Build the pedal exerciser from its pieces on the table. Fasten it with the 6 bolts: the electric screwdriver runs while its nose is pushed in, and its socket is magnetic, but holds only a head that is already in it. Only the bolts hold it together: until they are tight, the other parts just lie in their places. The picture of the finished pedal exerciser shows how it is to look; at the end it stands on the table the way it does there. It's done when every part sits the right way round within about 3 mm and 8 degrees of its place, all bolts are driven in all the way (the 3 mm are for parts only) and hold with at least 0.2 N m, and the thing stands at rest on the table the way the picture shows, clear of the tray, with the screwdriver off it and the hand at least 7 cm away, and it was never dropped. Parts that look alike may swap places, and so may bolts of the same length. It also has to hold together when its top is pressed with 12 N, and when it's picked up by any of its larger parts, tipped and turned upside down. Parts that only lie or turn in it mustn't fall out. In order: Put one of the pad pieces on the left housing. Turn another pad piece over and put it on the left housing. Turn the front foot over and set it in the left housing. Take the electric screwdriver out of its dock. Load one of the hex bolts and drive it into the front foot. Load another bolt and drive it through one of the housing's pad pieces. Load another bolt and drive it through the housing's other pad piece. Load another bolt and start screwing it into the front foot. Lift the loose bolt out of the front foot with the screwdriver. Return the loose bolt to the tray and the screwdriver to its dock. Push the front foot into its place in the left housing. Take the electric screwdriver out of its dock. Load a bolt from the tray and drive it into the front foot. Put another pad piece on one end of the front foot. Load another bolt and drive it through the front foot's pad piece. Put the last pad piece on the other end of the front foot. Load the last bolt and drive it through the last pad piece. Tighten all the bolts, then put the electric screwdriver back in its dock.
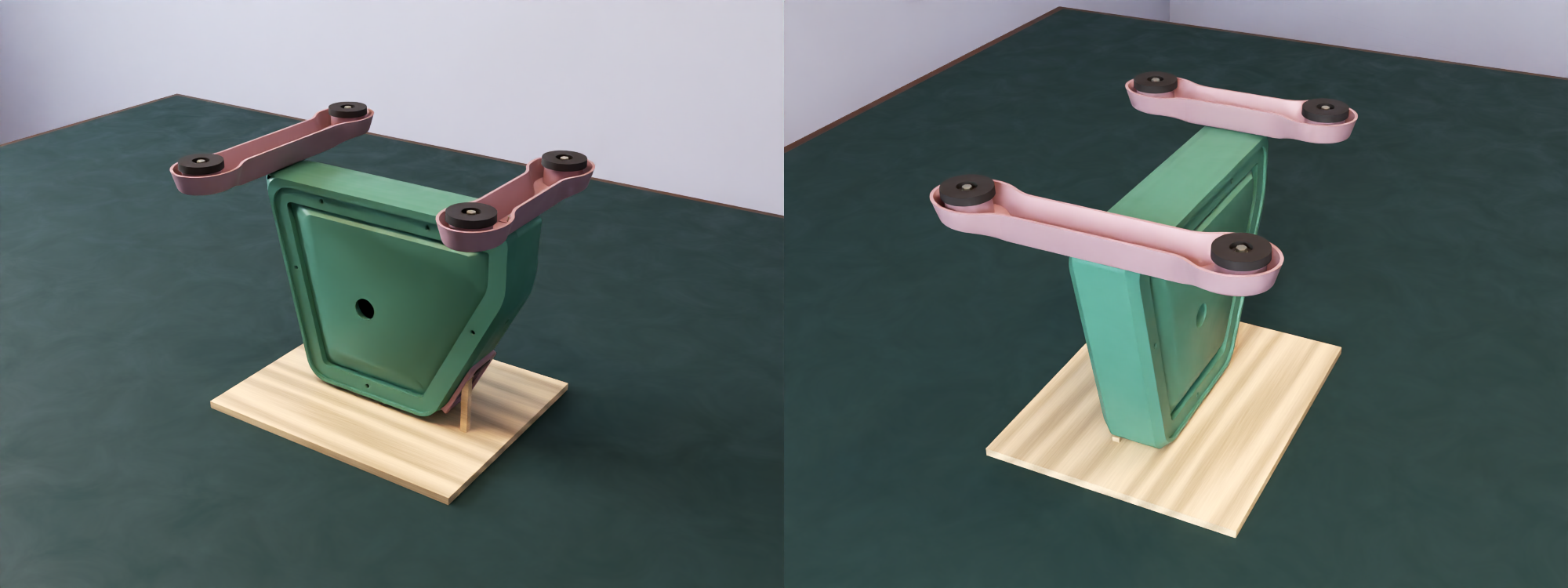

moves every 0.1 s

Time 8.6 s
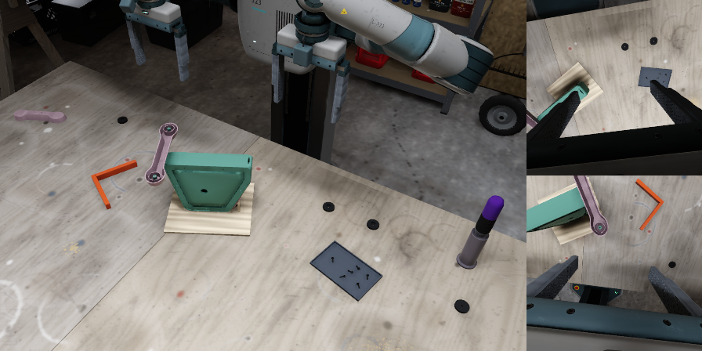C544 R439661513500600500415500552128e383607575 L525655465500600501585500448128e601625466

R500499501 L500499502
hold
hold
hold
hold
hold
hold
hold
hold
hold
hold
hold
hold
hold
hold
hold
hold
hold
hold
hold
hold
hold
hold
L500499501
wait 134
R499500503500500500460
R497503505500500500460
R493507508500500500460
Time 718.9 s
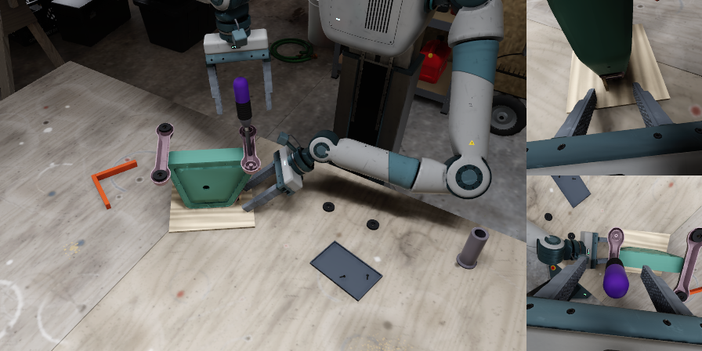C544 R491662474509599491400508495100e429604542 L489738476425565494492500600066e622696457

hold
hold
hold
L500500501500500501500
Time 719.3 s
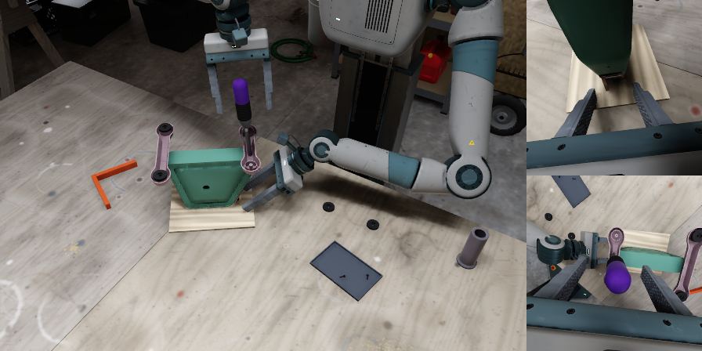C544 R491661474509599491400508495100e429604542 L489738476425565494492500600066e622696457

L500502501500500502500
L500503501
L500505501
L501505501500500500500
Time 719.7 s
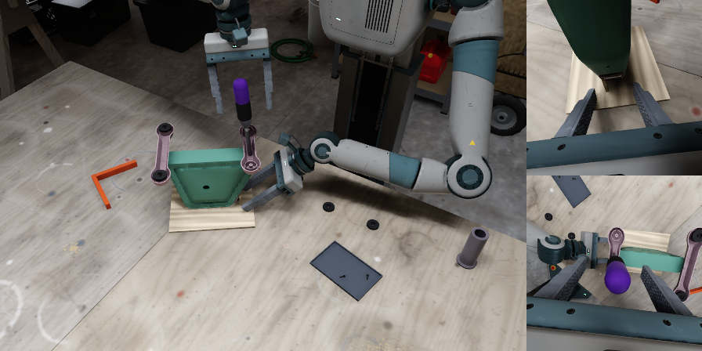C544 R492661474509599491400508495100e429604542 L489738476423564494492500600066e622697458

L501505501
hold
hold
hold
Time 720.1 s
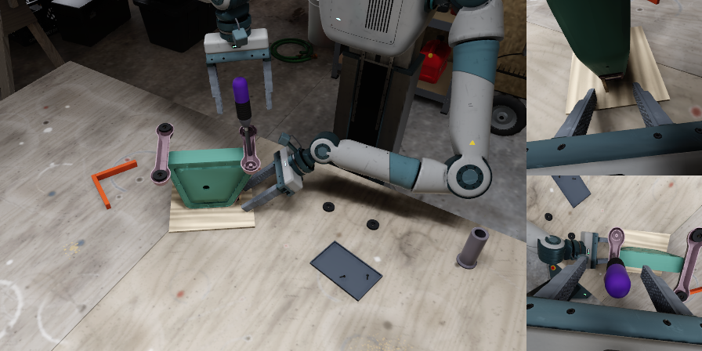C544 R492661474509599491400508495100e429604542 L489738476423563494492500600066e623697458

hold
hold
hold
hold
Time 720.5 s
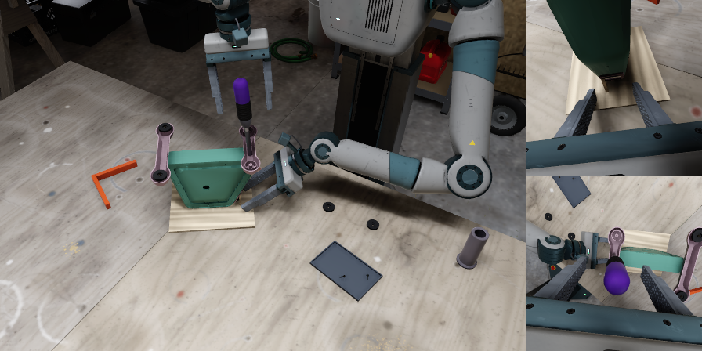C544 R492661474509599491400508495100e429604542 L489738476423563494492500600066e623697458

hold
hold
hold
hold
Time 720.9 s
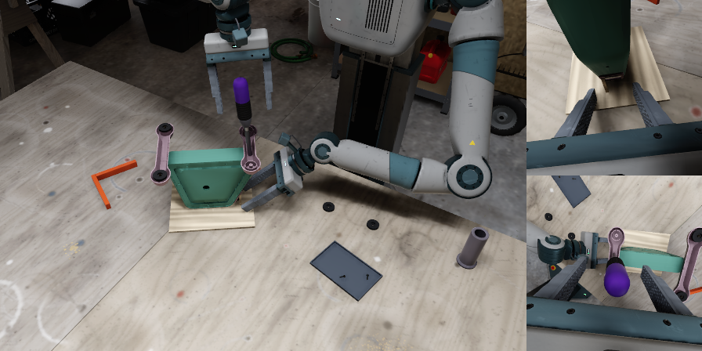C544 R492661474509599491400508495100e429604542 L489738476423563494492500600066e623697458

hold
hold
hold
hold
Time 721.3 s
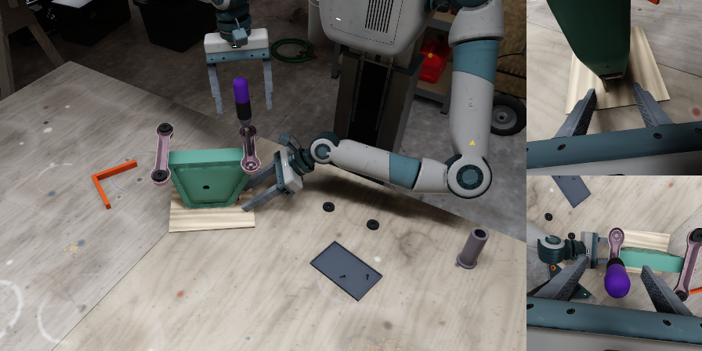C544 R492661474509599491400508495100e429604542 L489738476423563494492500600066e623697458

hold
hold
hold
hold
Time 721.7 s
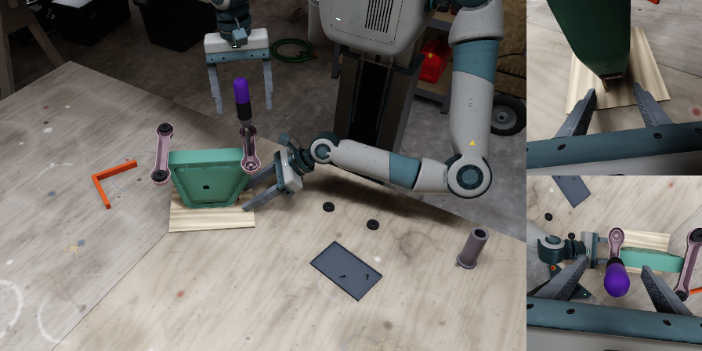C544 R492661474509599491400508495100e429604542 L489738476423563494492500600066e623697458

hold
hold
hold
hold
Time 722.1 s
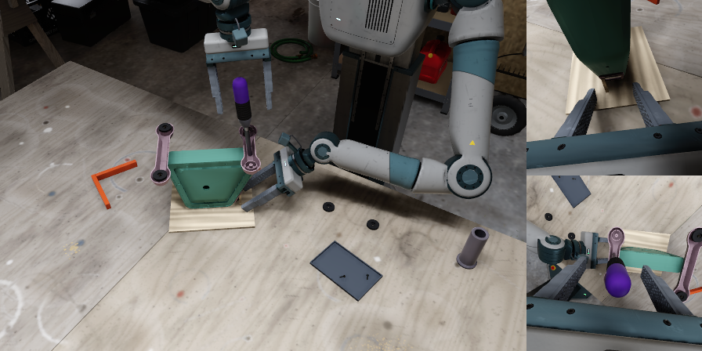C544 R492661474509599491400508495100e429604542 L489738476423563494492500600066e623697458

hold
hold
hold
hold
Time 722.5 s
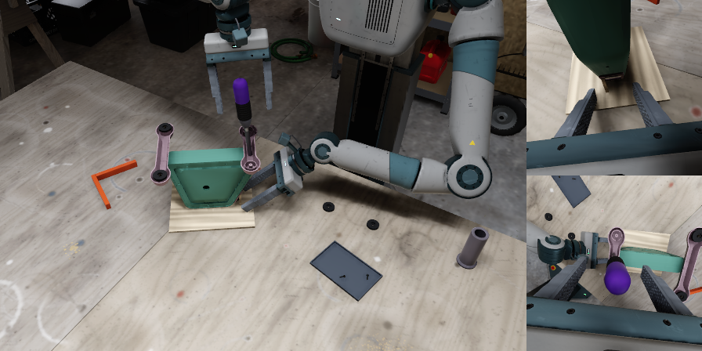C544 R492661474509599491400508495100e429604542 L489738476423563494492500600066e623697458

hold
hold
hold
hold
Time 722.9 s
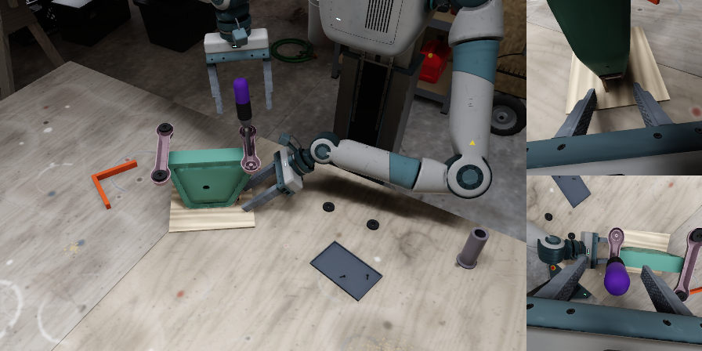C544 R492661474509599491400508495100e429604542 L489738476423563494492500600066e623697458

hold
hold
hold
hold
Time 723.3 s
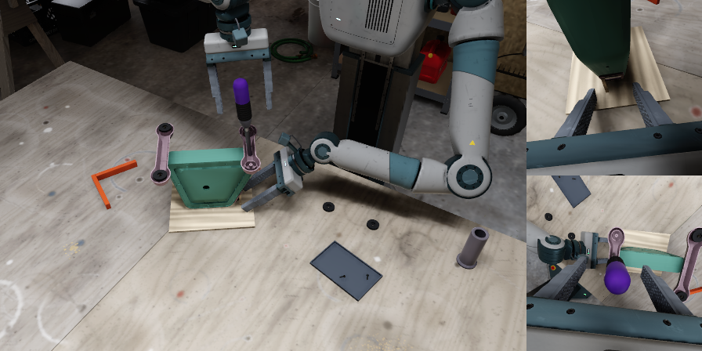C544 R492661474509599491400508495100e429604542 L489738476423563494492500600066e623697458

hold
hold
hold
hold
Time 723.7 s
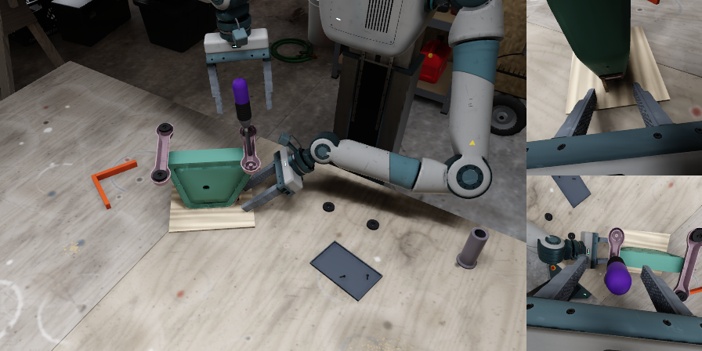C544 R492661474509599491400508495100e429604542 L489738476423563494492500600066e623697458

hold
hold
hold
hold
